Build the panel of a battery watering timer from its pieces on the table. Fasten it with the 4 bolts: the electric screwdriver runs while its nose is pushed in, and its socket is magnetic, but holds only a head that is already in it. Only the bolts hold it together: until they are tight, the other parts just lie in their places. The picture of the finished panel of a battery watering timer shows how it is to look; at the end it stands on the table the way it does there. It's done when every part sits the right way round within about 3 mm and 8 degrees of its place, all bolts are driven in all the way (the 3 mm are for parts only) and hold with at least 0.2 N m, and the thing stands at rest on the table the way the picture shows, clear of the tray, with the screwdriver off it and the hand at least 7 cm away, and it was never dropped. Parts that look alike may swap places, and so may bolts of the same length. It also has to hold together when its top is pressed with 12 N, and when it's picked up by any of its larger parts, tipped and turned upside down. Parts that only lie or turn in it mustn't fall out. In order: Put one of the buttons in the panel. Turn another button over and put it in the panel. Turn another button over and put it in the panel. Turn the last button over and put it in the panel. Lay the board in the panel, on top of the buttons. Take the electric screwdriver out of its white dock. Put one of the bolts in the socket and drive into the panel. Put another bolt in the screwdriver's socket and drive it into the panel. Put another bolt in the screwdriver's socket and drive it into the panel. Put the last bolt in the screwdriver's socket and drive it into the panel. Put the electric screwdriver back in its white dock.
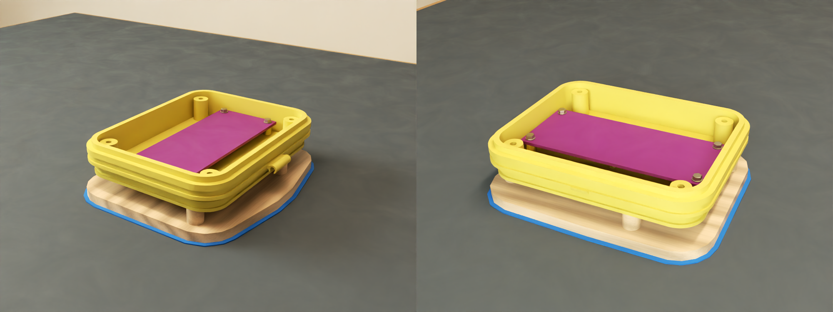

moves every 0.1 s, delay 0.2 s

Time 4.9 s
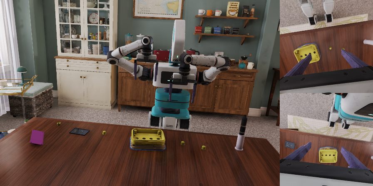C517 R513594629498600500599502488128e456562657 L572614577502600493599497489128e640557613

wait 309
R500498500 L500498500
R500492500e500492500 L500492500e500492500
R500484500e500483500 L500484500e500483500
R500478500e499477500 L500478500e500477500
R500475500e499474500 L500475500e500474500
R500471500e499470500 L500471500e500470499
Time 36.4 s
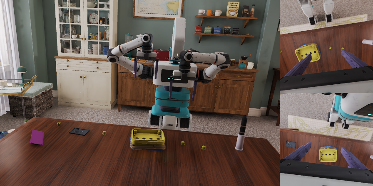C517 R513589629498600500599502488128e456558657 L572609577502600493599497489128e640553613

R500468500e499467499 L500468500e501467498
R500468501e498466498 L500468500e501466497
R500471500e496467497 L500470500e502466495
R500474500e495469496 L500474500e503469493
R500479500e494473495 L499479500e504473492
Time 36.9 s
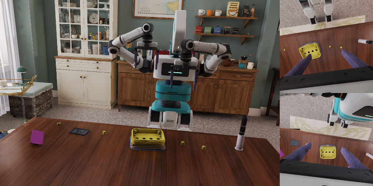C517 R513572629498600500599502488128e458542658 L573592577502600493599498489128e639538615

R500485500e494480495 L499486500e504479491
R500493500e494488495 L500493499e504486492
hold
L500500500
hold
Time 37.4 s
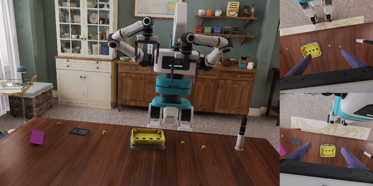C517 R513563629498600500599502488128e457532658 L572583577502600493599497489128e640527614

hold
R500499500
hold
R499500500 L499500500 B500500497
R498500502500501500500 L497500500500501500500 B500500492
R496500504500502500500e497499506 L493500500500502500500 B500500486
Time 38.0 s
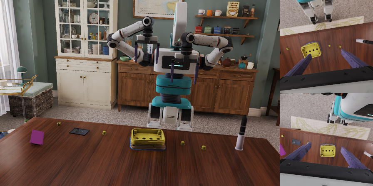C517 R513564629498600500599502488128e457532657 L572584577502600493599497489128e640527613

R494500505500502500500 L490500501500502500500 B500500480
R493500505500502500500 L490500501500502500500 B500500474
R494499505500502500500e496499509 L490500501500503500500 B500500469
R495499505500503500500 L490499501 B500500465
R495500506 L491499502500502500500 B500500460
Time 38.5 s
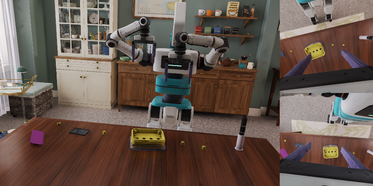C517 R507564635498600501598502479128e453532668 L561584578501600493598497480128e631527609

R495500506500502500500e497499509 L491500502500502500500 B500500454
R495500506500503500500 L490500502499502500500 B500500449
R496500506 L491500503499503500500 B500500446
R496500506500502500500e498500508 L492500503 B500500442
R497499505500502500500 L493500502500502500500 B500500437
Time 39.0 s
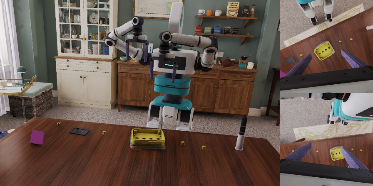C517 R495564651498600501591502458128e448532693 L536584584500600493592497460128e610527603

R497500505500502500500 L493499503 B500500433
R498500506e500499507 L493500504500502501500 B500500431
R499500505500501500500 L494500504 B500500428
R499499504500502500500 L496500503500501500500 B500500425
R499500505 L496500503500501500500 B500500422
